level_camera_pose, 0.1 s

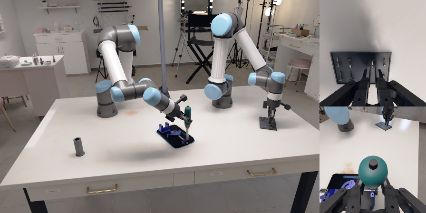R 124 621 1123, 63 66 40, 53 1 -85, 35. L 657 743 1302, 0 100 -1, -32 0 -95, 10. Camera 785, -1 44 90, 100 3 0
R531655531563566540553501415035 L664686575500600499468500405010

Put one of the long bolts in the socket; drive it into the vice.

R531656531563567539553500415025
